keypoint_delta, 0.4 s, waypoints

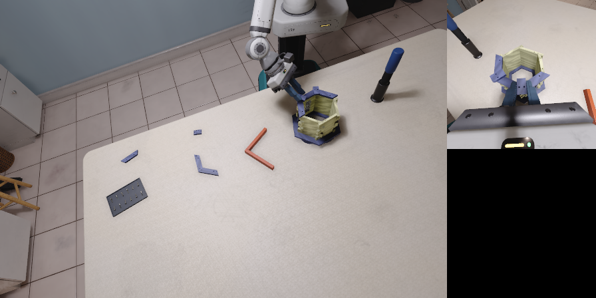R 140 780 668, 60 70 -37, -52 0 -85, 20. Base. Camera 937, -15 85 51, 98 17 0

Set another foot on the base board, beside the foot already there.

R501502500496499494504499507
